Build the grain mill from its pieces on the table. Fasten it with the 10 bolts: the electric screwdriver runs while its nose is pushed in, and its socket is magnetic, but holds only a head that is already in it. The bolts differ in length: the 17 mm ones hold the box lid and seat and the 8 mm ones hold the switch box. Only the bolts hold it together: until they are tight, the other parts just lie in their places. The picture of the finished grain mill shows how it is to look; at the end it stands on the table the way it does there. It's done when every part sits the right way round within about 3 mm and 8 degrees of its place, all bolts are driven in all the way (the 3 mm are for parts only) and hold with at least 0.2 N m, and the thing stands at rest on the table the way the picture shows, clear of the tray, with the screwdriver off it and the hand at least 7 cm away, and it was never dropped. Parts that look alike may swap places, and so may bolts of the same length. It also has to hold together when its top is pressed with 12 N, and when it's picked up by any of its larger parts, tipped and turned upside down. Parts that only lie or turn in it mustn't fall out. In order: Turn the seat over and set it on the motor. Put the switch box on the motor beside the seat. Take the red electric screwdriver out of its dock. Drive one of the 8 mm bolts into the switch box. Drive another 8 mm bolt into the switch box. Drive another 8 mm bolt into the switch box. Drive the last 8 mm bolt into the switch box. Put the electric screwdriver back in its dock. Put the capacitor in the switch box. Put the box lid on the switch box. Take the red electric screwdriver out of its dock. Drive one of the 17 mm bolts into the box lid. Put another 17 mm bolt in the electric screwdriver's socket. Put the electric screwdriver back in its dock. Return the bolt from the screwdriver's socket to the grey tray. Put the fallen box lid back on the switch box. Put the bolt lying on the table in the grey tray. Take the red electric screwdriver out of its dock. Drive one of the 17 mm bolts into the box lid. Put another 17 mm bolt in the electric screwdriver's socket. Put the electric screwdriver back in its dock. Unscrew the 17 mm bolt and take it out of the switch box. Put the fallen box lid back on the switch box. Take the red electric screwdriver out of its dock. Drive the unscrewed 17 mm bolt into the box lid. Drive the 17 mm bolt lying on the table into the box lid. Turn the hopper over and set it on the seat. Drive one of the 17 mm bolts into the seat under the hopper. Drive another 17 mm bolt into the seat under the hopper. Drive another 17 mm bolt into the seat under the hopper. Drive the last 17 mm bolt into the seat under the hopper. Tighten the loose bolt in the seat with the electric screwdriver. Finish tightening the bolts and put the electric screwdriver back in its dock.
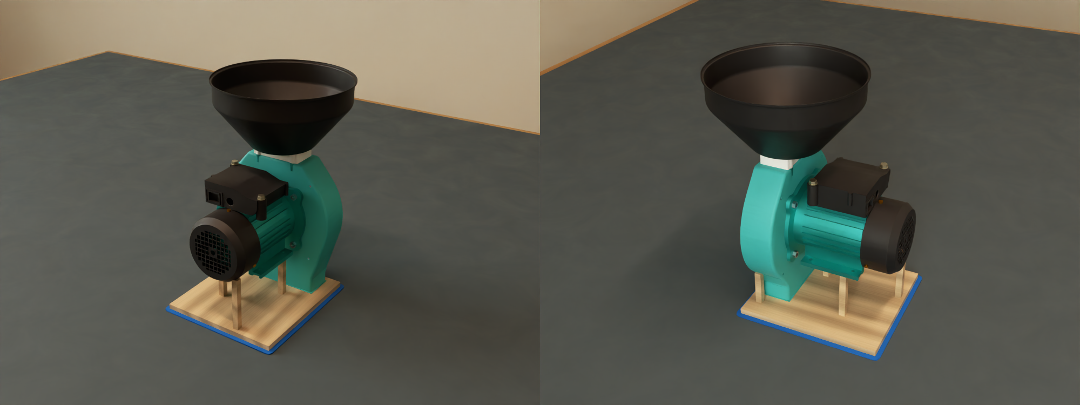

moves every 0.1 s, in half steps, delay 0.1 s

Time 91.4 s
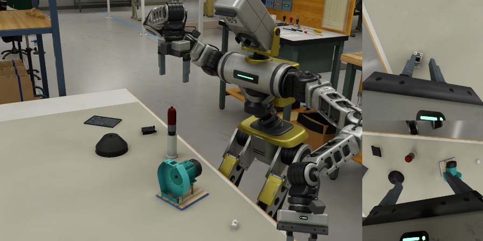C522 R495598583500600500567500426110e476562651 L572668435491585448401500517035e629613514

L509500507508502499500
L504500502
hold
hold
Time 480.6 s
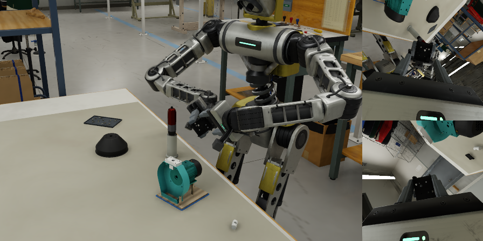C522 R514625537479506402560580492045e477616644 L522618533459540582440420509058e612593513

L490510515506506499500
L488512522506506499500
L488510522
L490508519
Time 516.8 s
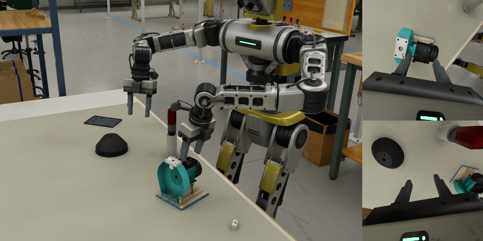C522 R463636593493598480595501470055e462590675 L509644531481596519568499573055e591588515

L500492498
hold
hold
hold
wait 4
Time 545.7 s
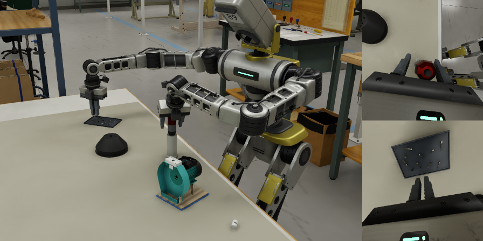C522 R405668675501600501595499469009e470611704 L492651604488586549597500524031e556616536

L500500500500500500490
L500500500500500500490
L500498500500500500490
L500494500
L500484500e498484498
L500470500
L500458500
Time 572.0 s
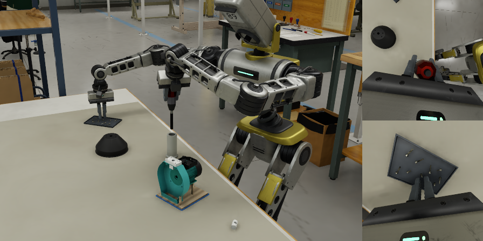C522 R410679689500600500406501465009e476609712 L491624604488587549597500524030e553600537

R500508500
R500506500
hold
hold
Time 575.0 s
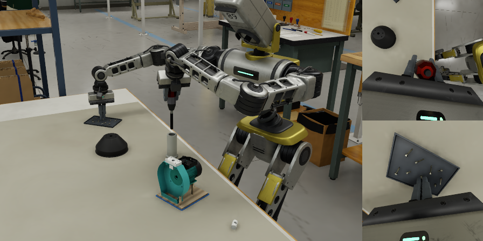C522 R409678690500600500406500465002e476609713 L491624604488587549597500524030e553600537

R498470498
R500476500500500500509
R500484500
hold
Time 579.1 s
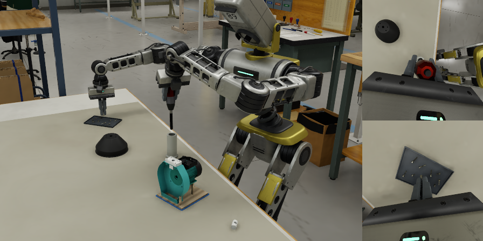C522 R413671681504600494407501464002e476607714 L489621599484589542591497541030e554595536

R542480412480496486500 L479470440487446491500
R544480410480496488500 L477468438489444493500
R544480410478496488500 L479468440492442497500e514458498
R544480412478498488500e493504489 L481468440492442499500
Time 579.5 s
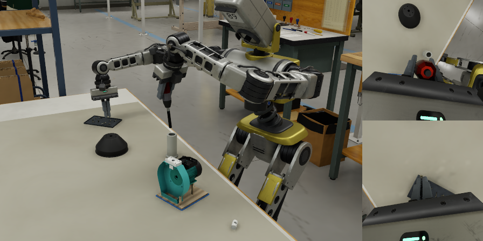C522 R422667662513597480408504461002e475608712 L484615586474593526566498575030e557586536

R542478412478498488500 L481468440492442501500
R542478410478496488500 L479468438494442503500
R544480410478496488500 L479468438496442504500
R544478412478496488500 L479464440497442508500
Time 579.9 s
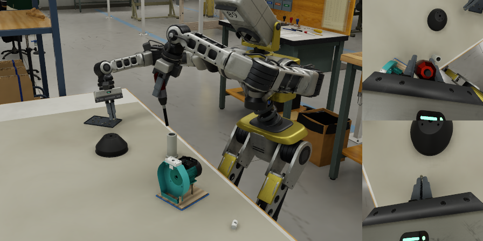C522 R432662642522591465410505458002e473610709 L480608572466594507527502596030e559578536

R544476414478496488500e487508479 L481464440497442510500
R542478412480496488500 L479464438497442512500
R542478412480498488500 L479468440500444514500
R542478412478498488500 L482476448500450516500
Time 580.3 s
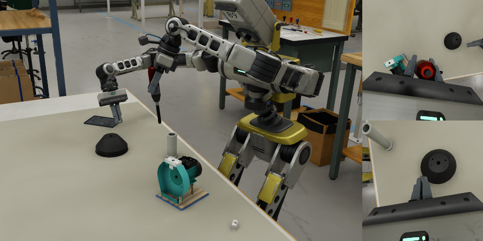C522 R441657622531583453411507454002e470613703 L475600558459590489482504598030e560574537

R542476412477496491500 L487484457500460514500
R542476412479496490500e486514469 L490498469499472510500
R542476414479498490500 L494510483499484506500e504500500
R542474412479498490500 L497514494
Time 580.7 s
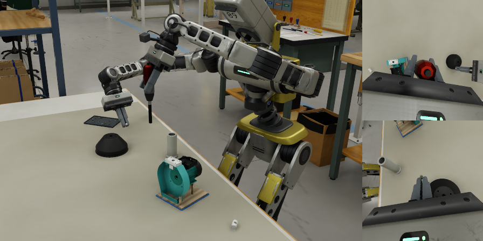C522 R450653605537573442413506451002e468616698 L472598550456587478457501590030e560573537

R542474414479498490500 L502510500
R542478414478498488500
R542476414478498488500
R540474415479498490500
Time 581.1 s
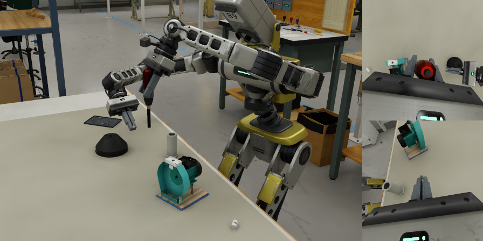C522 R460647583545557431414505448002e465622685 L472601549455586476454501589030e561574537

R540474415477498491500
R540476415477500491500
R539476417479500492500
R535478425481500492500
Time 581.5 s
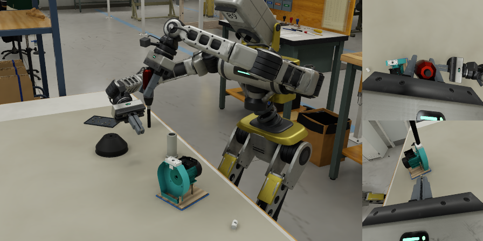C522 R469641564549542423415502447002e465628672 L472601549455586476454501589030e561574537

R529482438485500494500
R519488457489500495500
R511492475494500497500
hold
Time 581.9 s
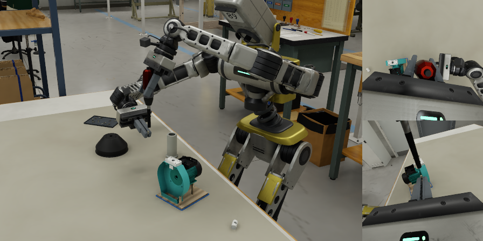C522 R475637552551531420416501446002e466632664 L472601549455586476454501589030e561574537

R502498498498500500500
hold
hold
hold
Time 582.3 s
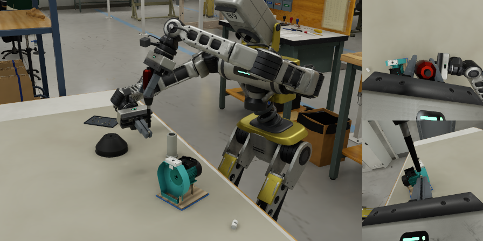C522 R475637551551530420416500446002e467632664 L472601549455586476454501589030e561574537

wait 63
L500500500
L500508500
L500514500
L500516500
L500514500
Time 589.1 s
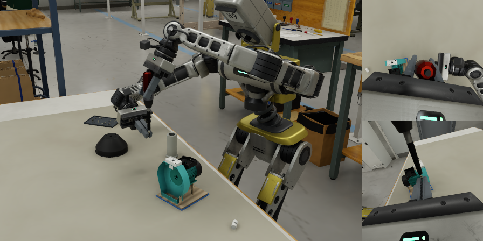C522 R475637551551530420416500446002e466632664 L472604549455586476455501589030e561575536

L502514500
R500500500496500496500 L502512500
R502496498485500490500 L500508500500498500500
R502494498476500485509 L500504500
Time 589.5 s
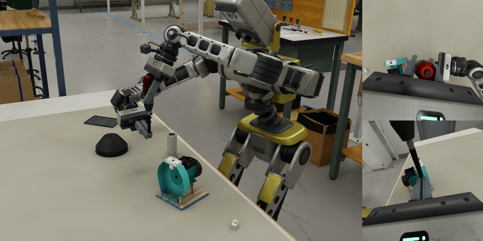C522 R475638551552525418416500446003e468634664 L472606549455586476454501589030e561576535

R504494498474500483500
R504494498474500483500 L500504500
R502494498474500485500 L498508500
R500496498478500488500 L498512502
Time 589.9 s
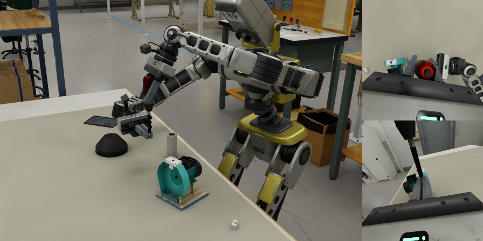C522 R476637550554503416416500446003e473644663 L472606549455586476454501589030e561576535

R502496500487500493500e508514497 L498514502
R502492500
R502492500498500498500 L500508500
R500494500 L500504500
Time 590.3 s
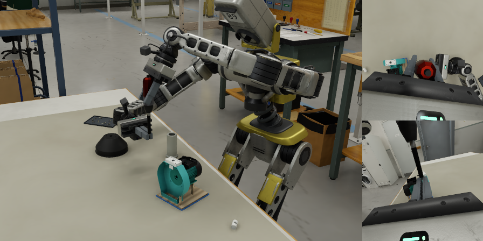C522 R476638550553498415415500447003e474645663 L472607549455586476454501589030e561577535

L500498500
R502500500500500500500
hold
R500500500
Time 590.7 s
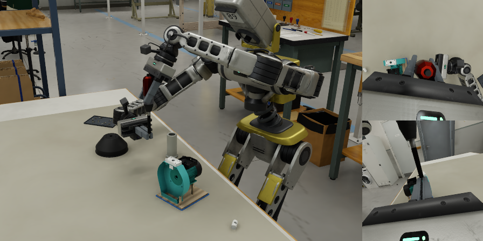C522 R476638550554498416416500446002e474645663 L472606549455586476454501589030e561577535

hold
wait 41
L502500500
L502496500
L500490500
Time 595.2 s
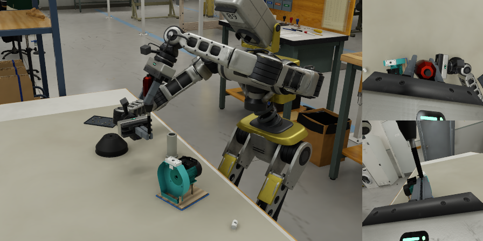C522 R476638550554498416416500446002e474645663 L472606549455586476454501589030e561577535

L500484502
L500480502
L502482500
L502488500
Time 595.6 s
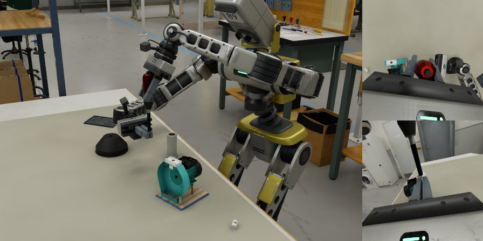C522 R476637550554497416416500446001e474646663 L472604549455586476454501589030e561576536

R500504500502500500497
hold
R500498500
R500498500498500500500
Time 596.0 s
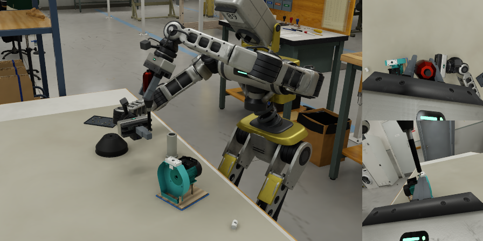C522 R476638550554498416416500446000e474645663 L472603549455586476454501589030e561575536

hold
hold
hold
hold
hold
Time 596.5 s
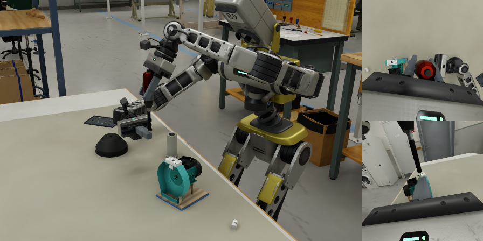C522 R476637550554497416416500446000e474646663 L472603549455586476454501589030e561575536

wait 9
L500496500
hold
L500496500
hold
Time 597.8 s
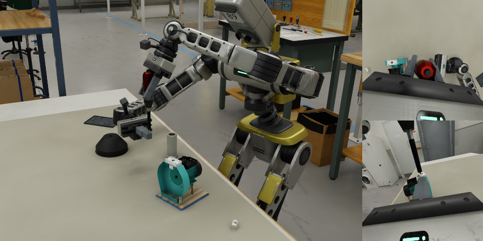C522 R476637550554497416416500446000e474646663 L472603549455586476454501589030e561575536

hold
hold
hold
hold
hold
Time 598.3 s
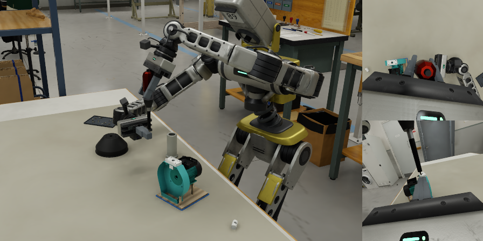C522 R476637550554497416416500446000e474646663 L472603549455586476454501589030e561575536

hold
hold
hold
hold
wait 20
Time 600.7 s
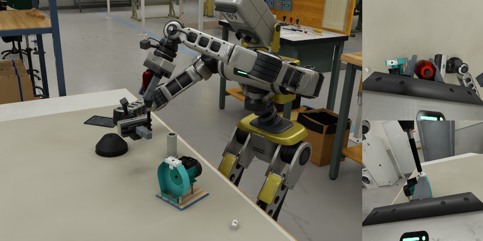C522 R476637550554497416416500446000e474646663 L472603549455586476454501589030e561575536

hold
hold
hold
hold
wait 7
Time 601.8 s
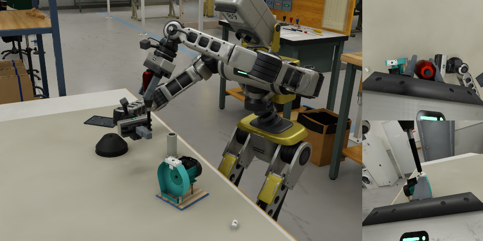C522 R476637550554497416416500446000e474646663 L472603549455586476454501589030e561575536

hold
hold
hold
hold
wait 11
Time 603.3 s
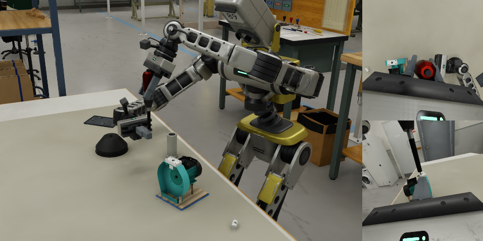C522 R476637550554497416416500446000e474646663 L472603549455586476454501589030e561575536

hold
hold
hold
hold
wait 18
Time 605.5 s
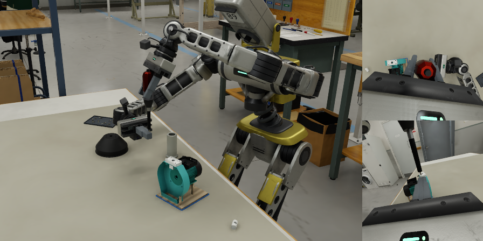C522 R476637550554497416416500446000e474646663 L472603549455586476454501589030e561575536

hold
hold
hold
hold
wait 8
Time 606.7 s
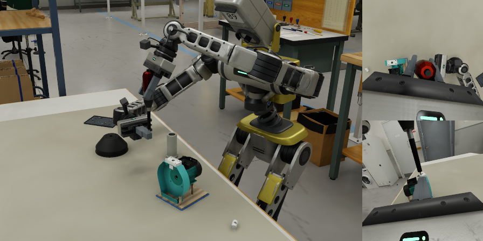C522 R476637550554497416416500446000e474646663 L472603549455586476454501589030e561575536

hold
hold
hold
hold
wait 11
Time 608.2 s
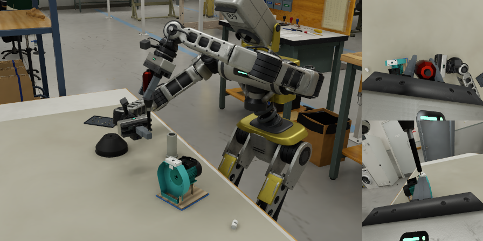C522 R476637550554497416416500446000e474646663 L472603549455586476454501589030e561575536

hold
hold
hold
hold
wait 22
